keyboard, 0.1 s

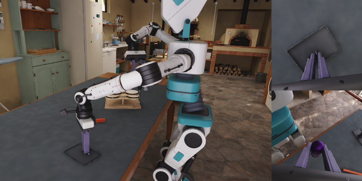R 40 267 1163, 26 79 -55, -91 0 -42, 35. L -211 536 794, 0 100 0, -47 0 88, 9. Base. Camera 1311, 1 29 96, 100 -4 0

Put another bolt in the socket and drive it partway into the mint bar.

R> x10
